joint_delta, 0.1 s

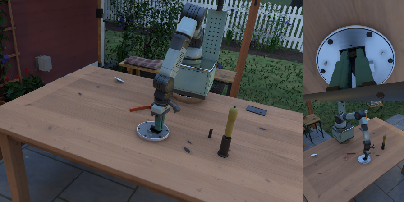R joints -12 58 -14 97 27 28 80, 503 -11 47, 0 0 -100, 99 -16 0, 13. Camera 1514 310 696, -84 -31 -44, -38 92 8

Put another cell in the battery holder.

R501503501499501498500495
